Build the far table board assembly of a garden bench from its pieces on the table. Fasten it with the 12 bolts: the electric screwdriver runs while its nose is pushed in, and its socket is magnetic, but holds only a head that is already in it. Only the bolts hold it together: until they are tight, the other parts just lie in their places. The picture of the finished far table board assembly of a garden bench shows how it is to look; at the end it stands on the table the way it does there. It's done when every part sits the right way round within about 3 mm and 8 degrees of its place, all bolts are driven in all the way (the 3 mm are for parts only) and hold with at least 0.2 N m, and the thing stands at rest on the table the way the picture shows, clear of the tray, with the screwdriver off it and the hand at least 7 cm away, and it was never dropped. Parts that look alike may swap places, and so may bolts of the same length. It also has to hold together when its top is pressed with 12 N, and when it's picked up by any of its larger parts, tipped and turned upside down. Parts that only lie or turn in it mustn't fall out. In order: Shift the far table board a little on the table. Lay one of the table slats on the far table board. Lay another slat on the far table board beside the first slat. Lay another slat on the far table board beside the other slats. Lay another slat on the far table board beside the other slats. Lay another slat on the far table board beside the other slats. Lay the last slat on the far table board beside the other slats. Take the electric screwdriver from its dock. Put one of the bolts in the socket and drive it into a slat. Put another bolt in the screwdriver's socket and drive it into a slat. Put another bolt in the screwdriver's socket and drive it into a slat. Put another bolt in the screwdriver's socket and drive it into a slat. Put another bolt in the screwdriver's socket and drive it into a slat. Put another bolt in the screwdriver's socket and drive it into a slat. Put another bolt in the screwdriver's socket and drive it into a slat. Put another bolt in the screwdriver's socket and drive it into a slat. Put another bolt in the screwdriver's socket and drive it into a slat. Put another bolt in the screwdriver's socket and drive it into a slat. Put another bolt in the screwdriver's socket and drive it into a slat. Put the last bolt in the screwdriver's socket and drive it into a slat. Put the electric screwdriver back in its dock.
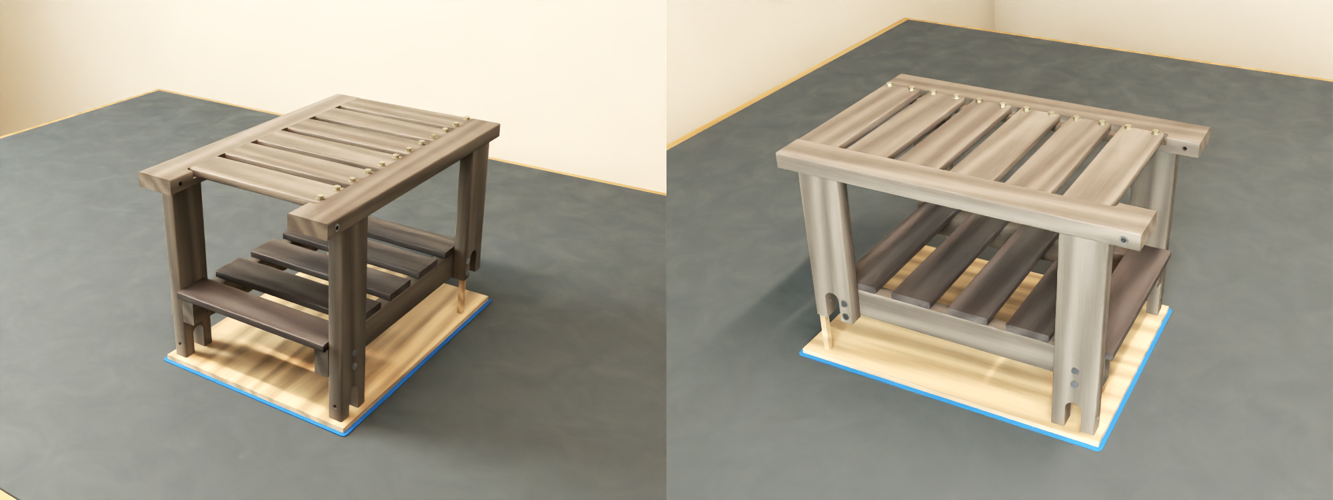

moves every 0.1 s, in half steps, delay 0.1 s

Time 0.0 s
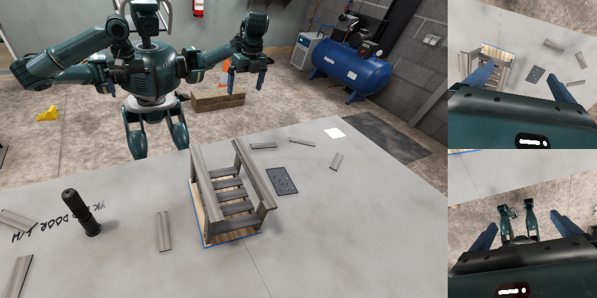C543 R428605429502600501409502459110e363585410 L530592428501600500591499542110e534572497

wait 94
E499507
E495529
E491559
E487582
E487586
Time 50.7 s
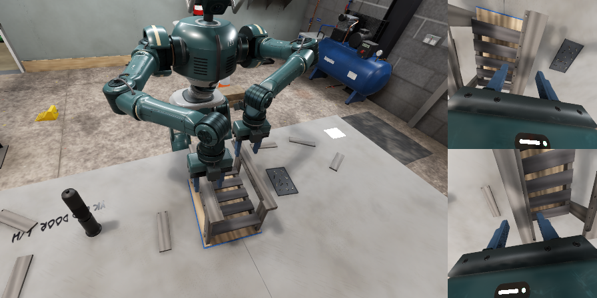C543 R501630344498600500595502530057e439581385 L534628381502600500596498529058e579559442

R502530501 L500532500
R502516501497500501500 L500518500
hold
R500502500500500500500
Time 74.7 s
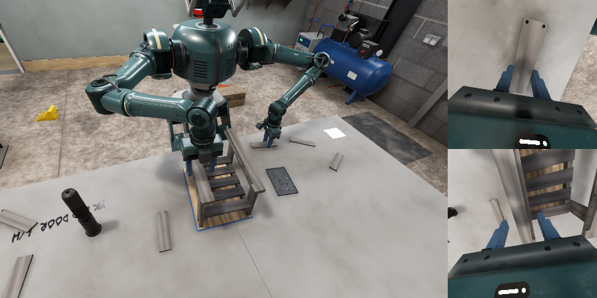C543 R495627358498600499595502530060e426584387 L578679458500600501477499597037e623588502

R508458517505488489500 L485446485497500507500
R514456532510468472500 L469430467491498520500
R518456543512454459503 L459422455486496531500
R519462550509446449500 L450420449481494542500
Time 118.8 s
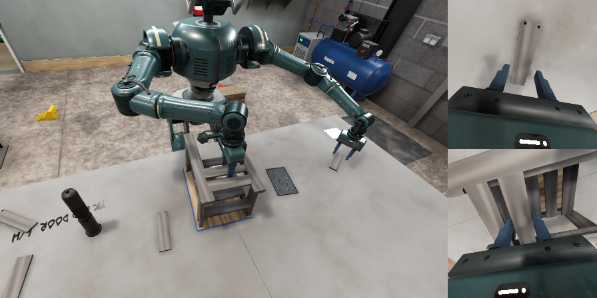C543 R518633366502600499470502595042e444582385 L668674440500600501421499561052e619598492

L500522500
L500512500
L501506498
L503502499
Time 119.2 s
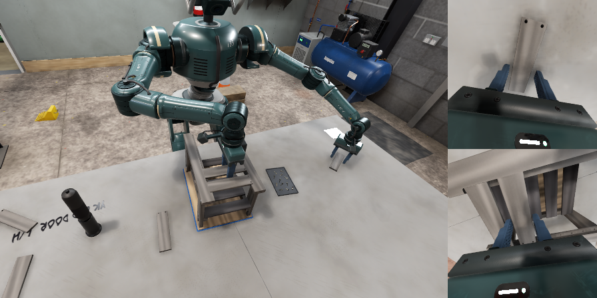C543 R518633366502600499470502595042e444582385 L668680441500600501421500561052e618601489

hold
L501500498
L501500498500500500479
L500500500
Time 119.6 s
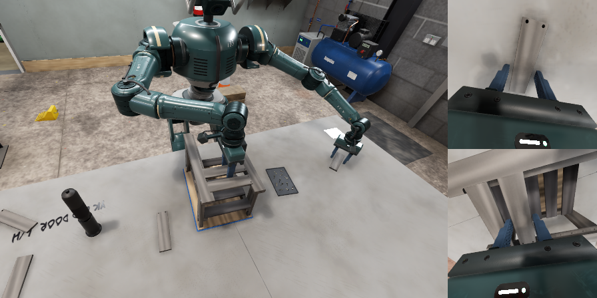C543 R518633366502600499470502595042e444582385 L668681440500600501421500561052e618601489

hold
hold
hold
hold
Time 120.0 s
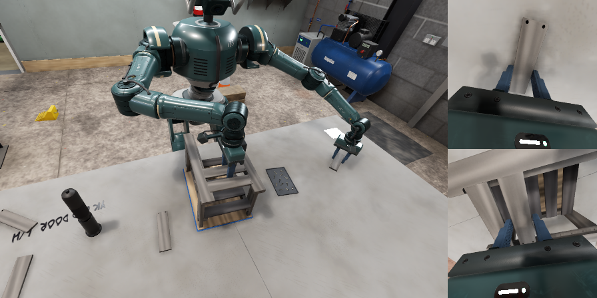C543 R518633366502600499470502595042e444582385 L668681440500600500421500561037e618601489

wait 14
R500498500 L500498500
R500492500 L500490500
R500482500 L498476499
R498470504 L495458502
R498456514503500493516 L480446500499500502500
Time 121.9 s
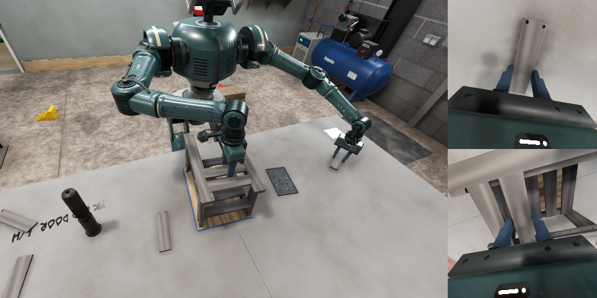C543 R518631366502600499470502595042e444581385 L668678440500600501421500561037e618599490

R498444530513498471500 L458438492497502507500
R497440542522496451500 L432434485495506515500
R495444550527494435500 L414436482490508522500
R496448557530494428500 L406444480487510529500
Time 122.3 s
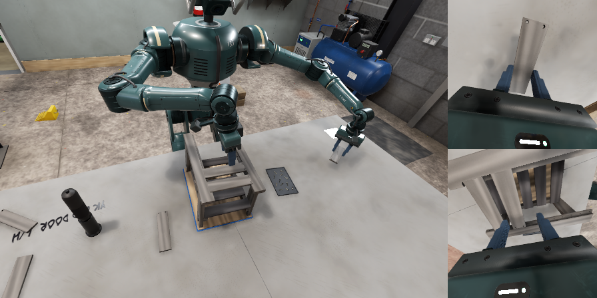C543 R517620372522597508469499595058e433581386 L659665439495600498422497562037e622593499

R494448563531494426500 L403450481484510532500
R494446563531494426500 L403454481484510532500
R492444562530496423500 L401454480484510532500
R490442561530496423500 L400452478482510531500
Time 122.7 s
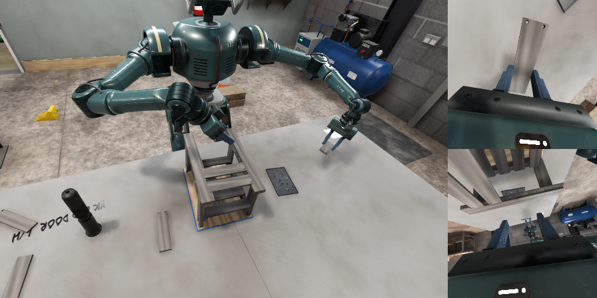C543 R516608386568568529464497593058e411593393 L639654435474596488428489569037e623590508

R487442560530496423500 L402452479482510531500
R491448555526498431500 L405454478482510531500
R500460544518500449500e479546537 L405450478480508530500e501494513
R508474532511500470500 L405448478481508529500
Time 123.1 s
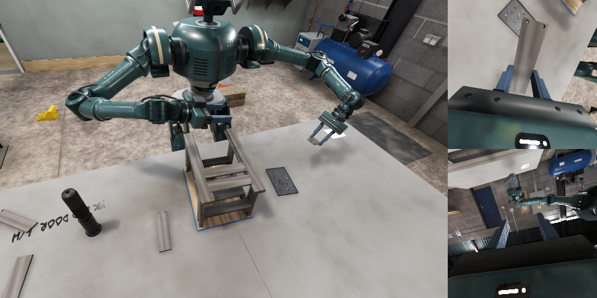C543 R513595399591515539460499592058e397606405 L618644430452585479437483576037e623590512

R510488517506500485500 L404446479479508528500
R507498505 L404448479478508530500
L406452480478508530500
R502502501 L405454482478508530500
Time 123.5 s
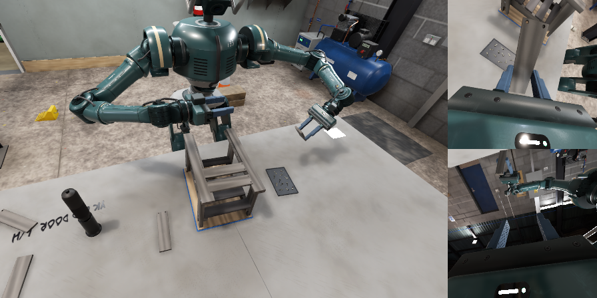C543 R515591403592500539461500592058e396610407 L596634425434569470445483582037e623589515

L405452482479506528500
L406448480477504527500
L407448483477504527500e500508491
L409450484476504529500
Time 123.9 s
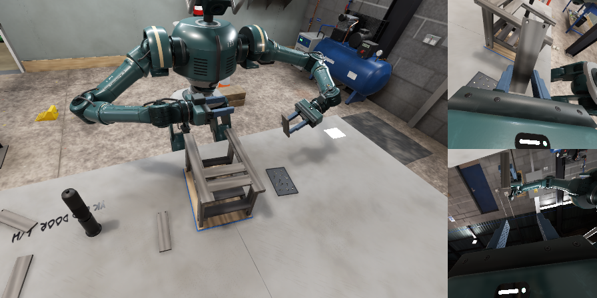C543 R515592403592500539461500592058e396610407 L575623421420548464453486587037e622592514

L411450484477504527500
L410450486477504527500
L411448483477502527500
L412450481478502525500
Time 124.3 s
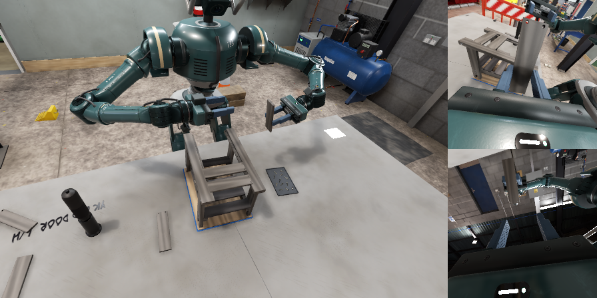C543 R515592403592500540460500592058e397611407 L555613417411524460458493590037e622596510

L412454481481500522500
L416462482486500518500
L433476483491500509500e488516453
L454488484
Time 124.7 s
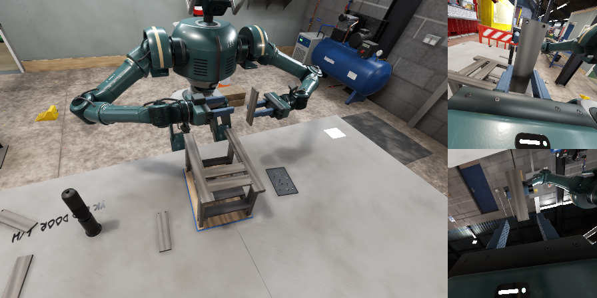C543 R515592403592500539461500592058e397611407 L535603412409503459459499591037e619604500

L477496492
L493500497
hold
L500500500
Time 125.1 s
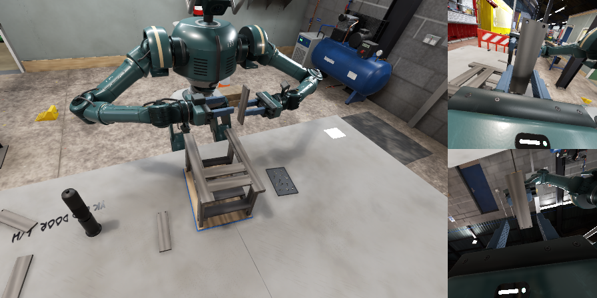C543 R515592403592500539461500592058e396610407 L528602410409501459459500591037e618604495

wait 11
R505500502500500500494
R517502505
R533502515501500498500
R549502522502500496500
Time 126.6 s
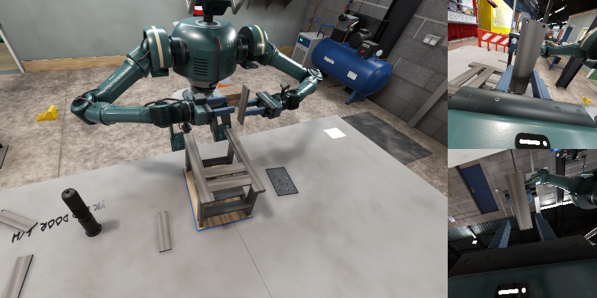C543 R517592404592500540460500592052e398611406 L528602410409501459459500591037e618604495

R550502525
R540500518
R526500511
R511500505
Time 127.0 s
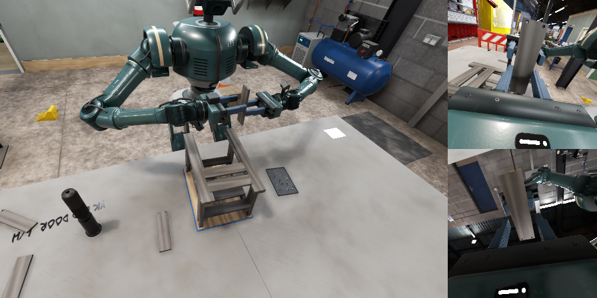C543 R527592408592498540460500592052e406614403 L528602410409501459459500591037e618604495

R504500502
R502500501
hold
hold
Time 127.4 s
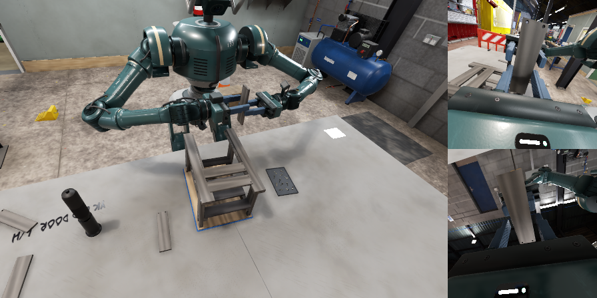C543 R529592409592498540460500592052e407614402 L528602410409501459459500591037e618604495

R500500500500500500479
hold
hold
hold
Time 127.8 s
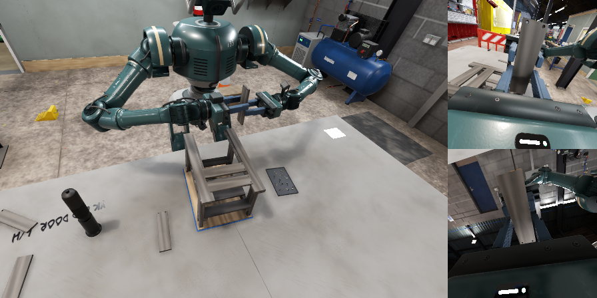C543 R529592409592498539461500592038e407614402 L528602410409501459459500591037e618604495

hold
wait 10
L500500500500500500521
hold
hold
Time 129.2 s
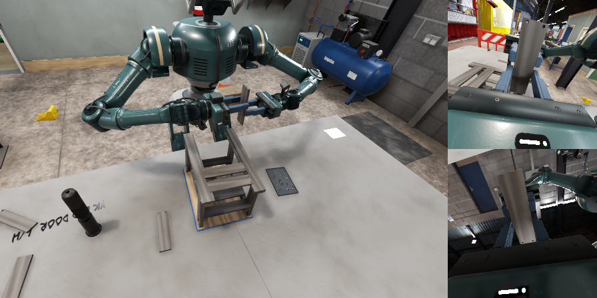C543 R529592409592498540460500592037e407614402 L528602410409501459459500591043e618604495

hold
hold
hold
R498500499 L502500501
R489500495 L511500505
